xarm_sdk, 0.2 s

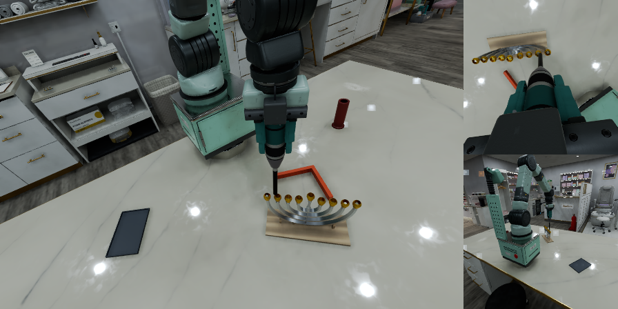R 402 -60 1061, 0 0 -100, -63 -78 0, 37. Camera 637 -253 1330, -67 29 -68, 51 84 -15
arm.set_servo_cartesian([402.5, -60.4, 1060.8, 179.8, -0.1, -39.1])
arm.set_gripper_position(337)

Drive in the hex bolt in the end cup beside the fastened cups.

arm.set_servo_cartesian([390.9, -72.4, 1061.8, 179.8, -0.1, -42.6])
arm.set_gripper_position(189)
